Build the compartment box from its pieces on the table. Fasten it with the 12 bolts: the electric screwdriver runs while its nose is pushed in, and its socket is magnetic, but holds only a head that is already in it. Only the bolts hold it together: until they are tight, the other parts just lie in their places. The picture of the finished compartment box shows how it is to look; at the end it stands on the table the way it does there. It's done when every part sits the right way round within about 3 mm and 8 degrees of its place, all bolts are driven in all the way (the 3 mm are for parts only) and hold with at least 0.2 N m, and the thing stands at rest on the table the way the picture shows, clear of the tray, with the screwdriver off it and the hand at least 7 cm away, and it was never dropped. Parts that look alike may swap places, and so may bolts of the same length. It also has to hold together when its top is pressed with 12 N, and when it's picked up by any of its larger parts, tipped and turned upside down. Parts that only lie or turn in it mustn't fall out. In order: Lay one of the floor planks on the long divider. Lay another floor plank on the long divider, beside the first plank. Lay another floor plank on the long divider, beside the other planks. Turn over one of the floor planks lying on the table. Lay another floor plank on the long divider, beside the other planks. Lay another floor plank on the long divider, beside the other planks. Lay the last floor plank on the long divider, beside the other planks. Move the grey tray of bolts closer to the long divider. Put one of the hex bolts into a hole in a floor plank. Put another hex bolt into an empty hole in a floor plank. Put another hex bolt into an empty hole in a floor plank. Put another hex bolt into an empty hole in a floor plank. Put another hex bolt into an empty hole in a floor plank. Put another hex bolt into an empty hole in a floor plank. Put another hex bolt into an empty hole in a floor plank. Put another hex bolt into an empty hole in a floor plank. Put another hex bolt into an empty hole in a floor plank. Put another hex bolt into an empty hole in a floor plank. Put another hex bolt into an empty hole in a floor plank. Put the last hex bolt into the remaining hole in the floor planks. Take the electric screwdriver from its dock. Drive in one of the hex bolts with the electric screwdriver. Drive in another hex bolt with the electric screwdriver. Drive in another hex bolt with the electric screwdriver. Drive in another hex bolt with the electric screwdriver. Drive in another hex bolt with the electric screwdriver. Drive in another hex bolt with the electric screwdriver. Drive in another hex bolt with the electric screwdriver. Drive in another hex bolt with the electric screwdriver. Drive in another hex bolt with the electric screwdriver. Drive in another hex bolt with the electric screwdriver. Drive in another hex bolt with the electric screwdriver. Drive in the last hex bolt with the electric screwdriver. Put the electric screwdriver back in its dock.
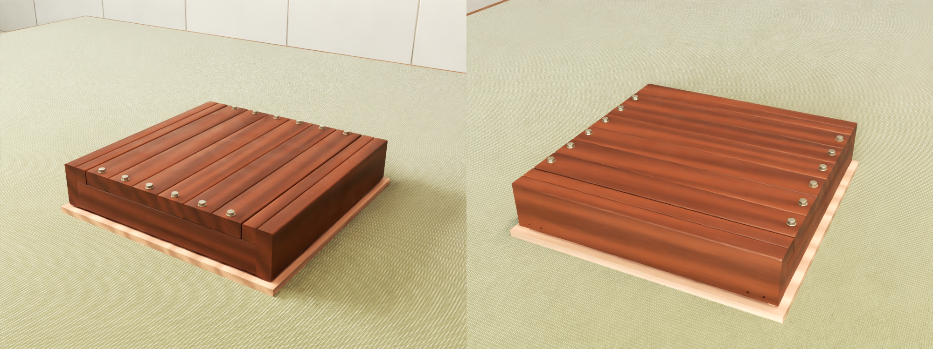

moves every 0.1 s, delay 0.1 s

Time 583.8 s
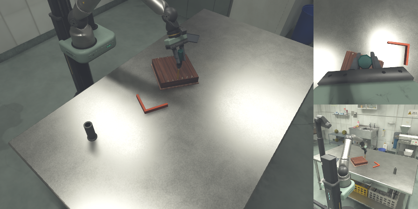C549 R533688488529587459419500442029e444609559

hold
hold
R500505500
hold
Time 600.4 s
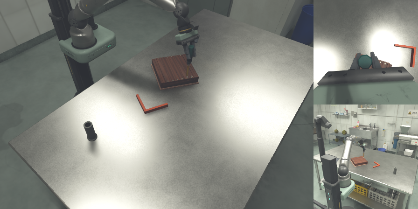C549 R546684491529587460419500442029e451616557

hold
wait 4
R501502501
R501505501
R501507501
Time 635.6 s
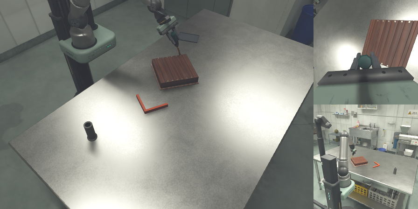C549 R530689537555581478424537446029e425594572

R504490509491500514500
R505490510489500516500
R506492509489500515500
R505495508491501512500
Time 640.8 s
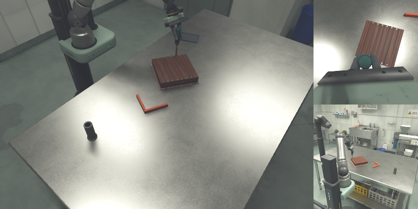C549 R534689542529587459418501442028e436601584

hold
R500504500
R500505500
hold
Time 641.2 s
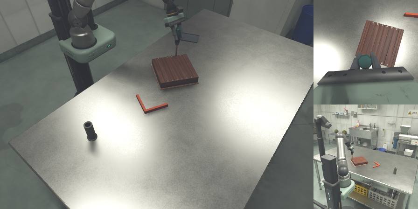C549 R534689542529587459418501442028e436601584

hold
hold
hold
hold
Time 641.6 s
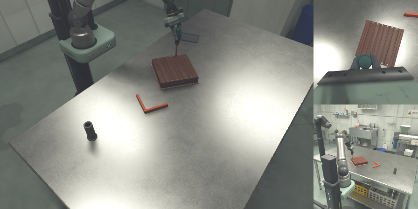C549 R534689542529587459418501442028e436601584

hold
R500504500
hold
R500505500
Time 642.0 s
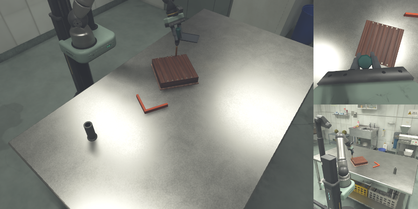C549 R534689542529587459418501442028e437601584

hold
hold
hold
hold
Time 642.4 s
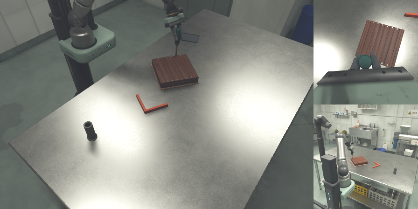C549 R534689542530587460419501442028e436601584

hold
R500504500500500501500
R500505500
hold
hold
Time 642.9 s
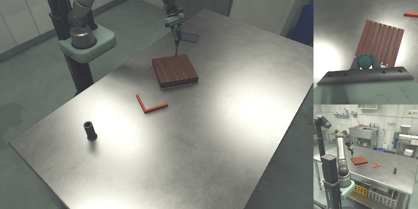C549 R534690542529587459418500442028e437601584

hold
R500505500
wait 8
R499505499501500499500
R493503495504500495500
R488502491508500490500
R484503489510500487500
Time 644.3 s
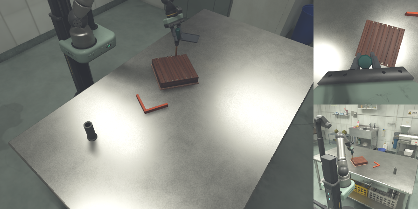C549 R533690541532587462419505442028e435599583

R484506489510500486500
R485507490510500487500
R487505492509500489500
R492497496
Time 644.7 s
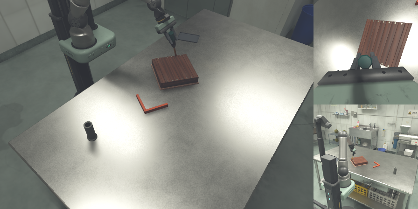C549 R526690536551582476423532445028e423593574

R498490501500500500500
R502488506496500506500
R503489507492500511500
R505491510489500514500
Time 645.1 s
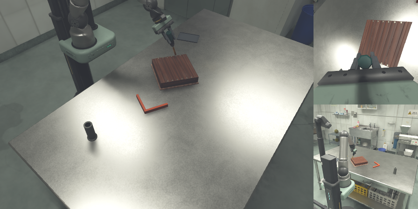C549 R524687536550583475422530445028e422592575

R506491510488501516500
R505492508490501514500
R504495506492500510500
R502498503496500505500
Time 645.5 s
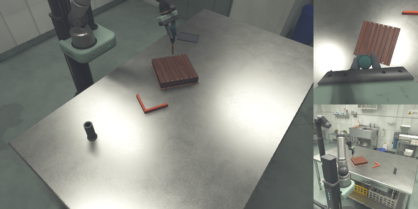C549 R526684540533587463418506442028e427595581

hold
hold
hold
hold
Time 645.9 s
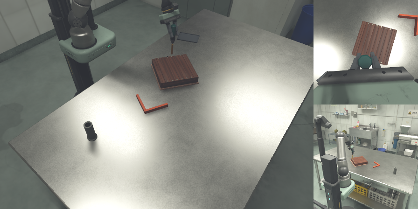C549 R527684540529587460418501442028e429596583

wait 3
R500501500
R500504499
R500507498
R500508499
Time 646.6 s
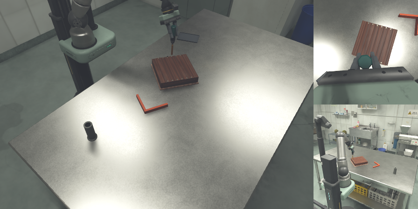C549 R527685540529587460418501442028e430596583

R500508500
R500507500
R500508500
hold
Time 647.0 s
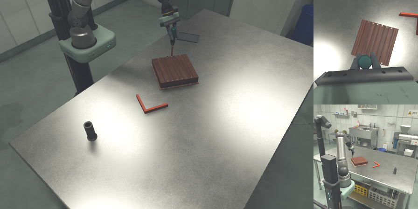C549 R527688540529587460418501442028e431597583

hold
hold
hold
hold
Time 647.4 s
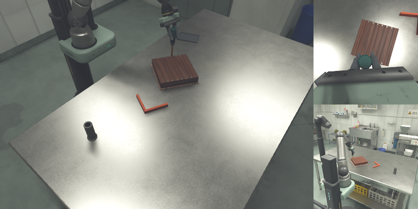C549 R527688540529587460418501442028e431597583

hold
R500504500
hold
hold
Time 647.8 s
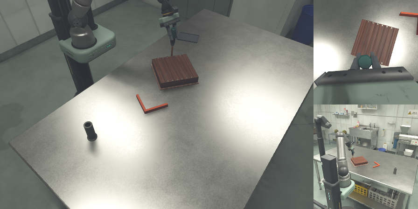C549 R527688540529587460418501442028e431597583

hold
hold
hold
R500504500
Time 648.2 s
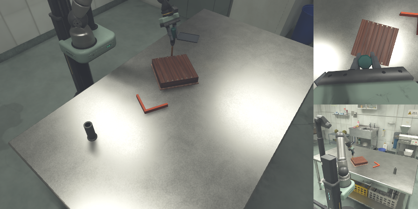C549 R527688540529587460418501442028e431597583

hold
hold
hold
hold
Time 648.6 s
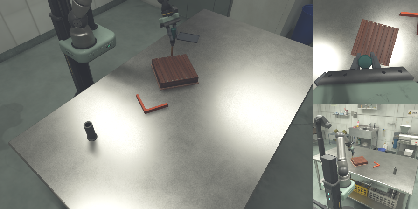C549 R527688540529587460418501442028e431597583

R500504500
hold
hold
hold
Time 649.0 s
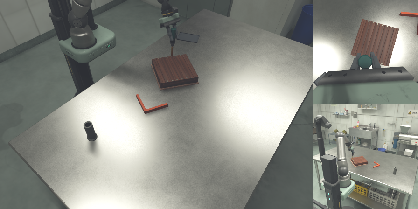C549 R527688540529587460418501442028e431597583

hold
R500504500
hold
hold
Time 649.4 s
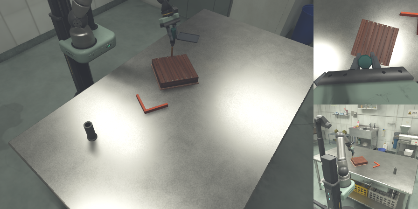C549 R527689540529587460418501442028e431597583

hold
hold
hold
hold
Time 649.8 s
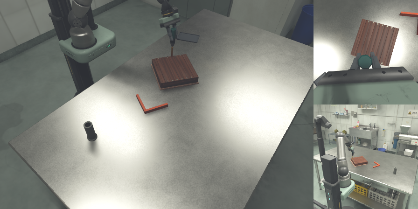C549 R527689540529587460418501442028e431597583

Re501500496
hold
hold
R500504500
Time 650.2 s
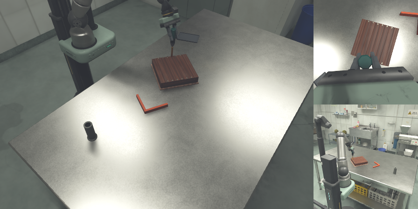C549 R527689540529587460418501442028e431597582

hold
hold
hold
hold
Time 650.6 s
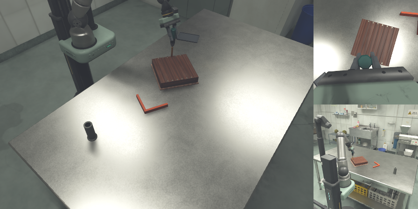C549 R527689540529587460418501442028e431597582

R500504499
hold
hold
hold
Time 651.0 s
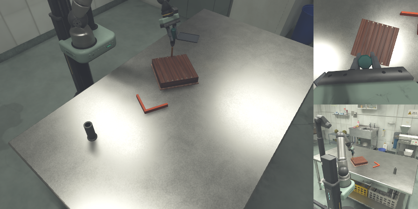C549 R527689540529587460418501442028e431597582

R500504500
hold
hold
hold
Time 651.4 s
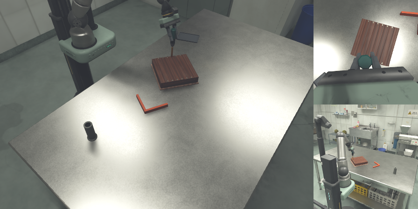C549 R527689540529587460418501442028e431597582

hold
hold
hold
R500504500
